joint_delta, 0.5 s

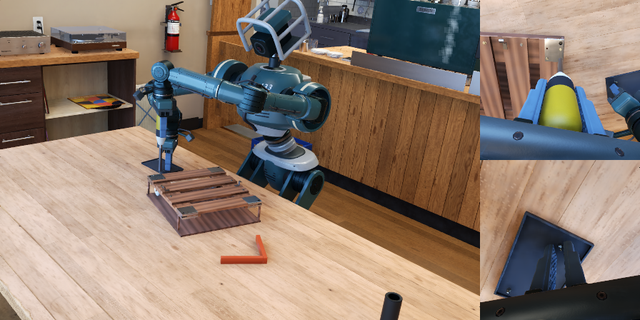R joints 69 50 -83 120 -107 89 -64, 374 -178 23, 1 0 -100, 72 69 1, 12. L joints 103 2 -87 59 -81 100 -145, 520 -24 233, -1 0 -100, -41 -91 0, 35. Torso joints 304. Base. Camera 1506 1363 803, -65 -66 -36, -73 68 8

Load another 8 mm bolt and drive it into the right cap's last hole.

R500501500501500500501500 L496503499506499496503465 B500500500
